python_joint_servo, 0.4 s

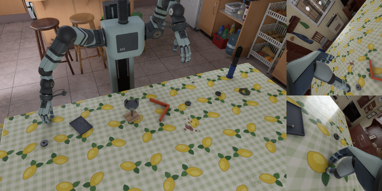R joints 129 23 -52 105 -35 15 -7, 415 -548 15, 0 0 -100, 87 -50 0, 22, tips 13 22 104, 19 57 105, 5 57 105, -8 34 55. L joints 163 7 28 85 36 -40 -13, 550 137 361, 0 0 -100, -100 0 0, 81, tips 13 10 103, 18 -89 104, 3 -89 105, -11 -90 102. Torso joints 604. Base. Camera 1289 -321 882, -69 26 -68, 34 94 1
right.servo_j([2.244, 0.400, -0.901, 1.838, -0.603, 0.258, -0.130])
right.gripper.move(0.022)
right.move_thumb(0.013, 0.022, 0.104)
right.move_index(0.019, 0.057, 0.105)
right.move_middle(0.005, 0.057, 0.105)
right.move_ring(-0.008, 0.034, 0.055)
left.servo_j([2.853, 0.128, 0.494, 1.481, 0.628, -0.703, -0.224])
left.gripper.move(0.081)
left.move_thumb(0.013, 0.010, 0.103)
left.move_index(0.018, -0.089, 0.104)
left.move_middle(0.003, -0.089, 0.105)
left.move_ring(-0.011, -0.090, 0.102)
torso.move(0.604)
base.move(0.000, 0.000, 0.000)

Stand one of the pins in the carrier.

right.servo_j([2.237, 0.405, -0.896, 1.834, -0.602, 0.262, -0.130])
right.gripper.move(0.023)
right.move_index(0.019, 0.057, 0.106)
right.move_middle(0.005, 0.057, 0.106)
